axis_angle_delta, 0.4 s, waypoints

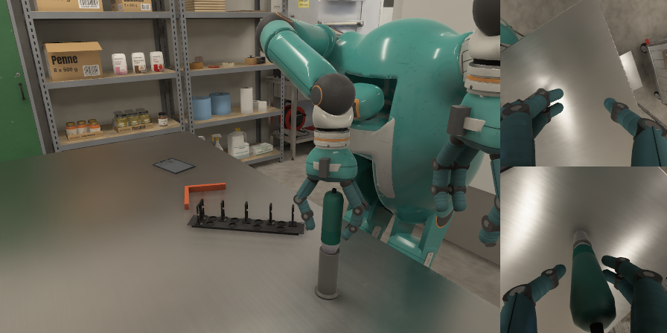R 419 201 918, 7 12 -99, -51 86 6, 52, tips 0 -35 145, 12 34 147, -12 34 146. L 415 429 1043, 0 0 -100, 50 87 0, 60, tips 0 39 146, 12 -37 147, -12 -38 147. Base. Camera 837 625 1259, -48 -80 -36, -85 52 -2

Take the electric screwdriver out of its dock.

right position: 0.0 0.0 0.2; gripper: 5.7; thumb: 0.0 -0.3 0.0; index: 0.0 0.3 0.0; middle: 0.0 0.3 0.0
left position: 0.0 0.0 0.0; gripper: 6.0; thumb: 0.0 0.0 0.0; index: 0.0 0.0 0.0; middle: 0.0 0.0 0.0
base: 0.0 0.0 0.0
